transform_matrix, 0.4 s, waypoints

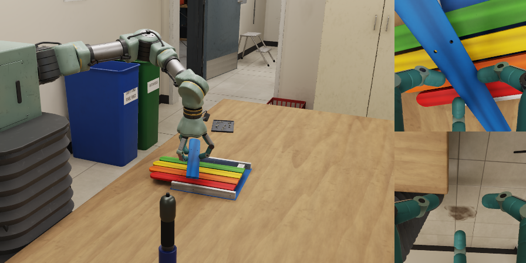R 330 -431 1050, 0 1 -100, -45 -89 -1, 64, tips 0 -39 142, 35 20 142, -35 20 142. L 450 418 837, -5 7 -100, 94 35 -2, 43, tips 0 32 134, 23 -16 132, -23 -16 132. Base. Camera 962 -856 1421, -34 88 -34, 93 37 2
right matrix: 0.892 -0.453 -0.001 0.330 -0.453 -0.892 0.009 -0.431 -0.005 -0.007 -1.000 1.050; gripper: 0.064; thumb: 0.000 -0.039 0.142; index: 0.035 0.020 0.142; middle: -0.035 0.020 0.142
left matrix: -0.345 0.938 -0.045 0.450 0.935 0.347 0.073 0.418 0.084 -0.017 -0.996 0.837; gripper: 0.043; thumb: 0.000 0.032 0.134; index: 0.023 -0.016 0.132; middle: -0.023 -0.016 0.132
base: 0.000 0.000 0.000

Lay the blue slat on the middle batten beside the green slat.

right matrix: 0.892 -0.453 -0.001 0.330 -0.453 -0.892 0.009 -0.431 -0.005 -0.007 -1.000 1.049; thumb: 0.000 -0.039 0.141; index: 0.035 0.021 0.142; middle: -0.035 0.021 0.142
left matrix: -0.912 0.408 -0.036 0.464 0.404 0.911 0.086 0.487 0.068 0.064 -0.996 0.819; gripper: 0.029; thumb: 0.000 0.027 0.132; index: 0.022 -0.013 0.131; middle: -0.021 -0.013 0.131
base: 0.000 -0.001 0.000
